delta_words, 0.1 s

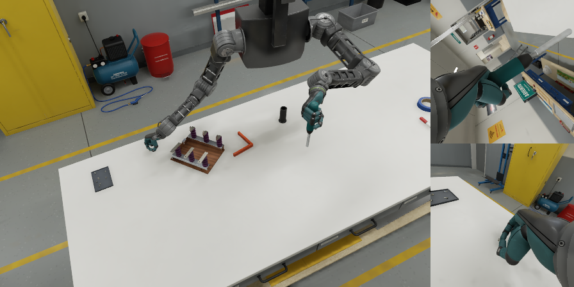R -476 1316 1257, -22 94 -25, -75 0 66, 0, tips 18 38 106, 19 51 108, 7 44 67, -10 41 60. L 320 832 873, 34 10 -94, 94 -7 33, 0, tips 36 -62 103, 20 -35 71, 6 -34 71, -9 -31 65. Base. Camera 1340, -6 71 70, 100 8 0

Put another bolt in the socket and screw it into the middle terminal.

R right 0t501502500i501497498m500500500r500500500 L up 1 tipaway 0t499498499i501491486m500490485r499489490 B500500500
